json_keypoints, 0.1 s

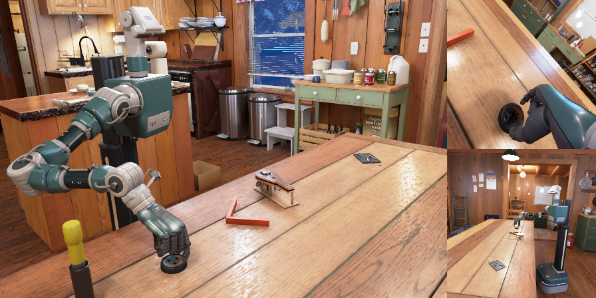R 467 -430 37, 0 0 -100, 100 8 0, 35, tips 15 13 126, 16 82 127, 7 43 72, -10 40 64, -21 40 58. Base. Camera 968 -1055 558, -46 84 -30, 88 47 -4
{"arm": {"points": [466.2, -430.0, 157.3, 439.4, -432.6, 37.3, 493.9, -427.9, 37.4], "thumb": [15.3, 13.0, 125.6], "index": [15.5, 82.1, 126.5], "middle": [6.6, 43.3, 72.2], "ring": [-9.6, 40.0, 63.7], "little": [-20.9, 39.7, 57.7]}, "base": [0.0, 0.0, 0.000]}

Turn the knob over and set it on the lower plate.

{"arm": {"points": [465.7, -428.9, 151.3, 428.3, -432.3, 31.2, 503.6, -425.9, 31.4], "thumb": [14.9, -1.4, 124.2], "index": [14.9, 95.2, 125.0], "middle": [6.5, 43.6, 74.4], "ring": [-9.7, 40.1, 65.0], "little": [-20.8, 39.3, 59.4]}, "base": [0.1, 0.1, 0.000]}
